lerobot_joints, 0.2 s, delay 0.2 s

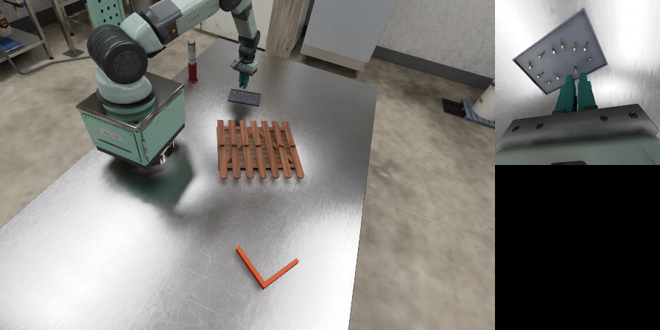R joints -62 65 17 79 -24 39 3, 176 512 49, 0 0 -100, -100 8 0, 10. Camera 527 -560 773, -16 64 -75, 92 37 12
{"j1.pos": -61.7, "j2.pos": 65.2, "j3.pos": 16.9, "j4.pos": 79.2, "j5.pos": -24.5, "j6.pos": 39.3, "j7.pos": 3.1, "grip.pos": 10}

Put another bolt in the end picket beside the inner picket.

{"j1.pos": -61.4, "j2.pos": 65.4, "j3.pos": 15.7, "j4.pos": 82.9, "j5.pos": -25.2, "j6.pos": 35.2, "j7.pos": 4.0, "grip.pos": 10}
